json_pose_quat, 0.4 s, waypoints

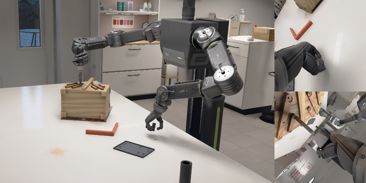R 582 -192 288, 78 60 -18, -62 76 -19, 0, tips 13 40 102, 17 47 104, 5 27 96, -11 39 103, -23 39 91. L 319 178 22, -27 15 -95, -70 65 30, 3, tips 15 -28 90, 15 -51 92, 5 -36 62, -8 -33 56, -18 -33 50. Base. Camera 1152 1484 622, -47 -84 -26, -88 48 4
{"right": {"position": [0.582, -0.192, 0.288], "rotation": [0.623, -0.316, 0.701, 0.144], "gripper": 0.000, "thumb": [0.013, 0.040, 0.102], "index": [0.017, 0.047, 0.104], "middle": [0.005, 0.027, 0.096], "ring": [-0.011, 0.039, 0.103], "little": [-0.023, 0.039, 0.091]}, "left": {"position": [0.319, 0.178, 0.022], "rotation": [0.094, 0.402, -0.903, -0.124], "gripper": 0.003, "thumb": [0.015, -0.028, 0.090], "index": [0.015, -0.051, 0.092], "middle": [0.005, -0.036, 0.062], "ring": [-0.008, -0.033, 0.056], "little": [-0.018, -0.033, 0.050]}, "base": [0.000, 0.000, 0.000]}

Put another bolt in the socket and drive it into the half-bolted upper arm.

{"right": {"position": [0.582, -0.191, 0.289], "rotation": [0.621, -0.316, 0.702, 0.144], "thumb": [0.015, 0.056, 0.095], "index": [0.017, 0.032, 0.097], "middle": [0.005, 0.026, 0.096], "little": [-0.023, 0.037, 0.090]}, "left": {"position": [0.326, 0.188, 0.021], "rotation": [0.091, 0.551, -0.826, -0.078], "index": [0.015, -0.050, 0.092], "middle": [0.005, -0.037, 0.062]}}
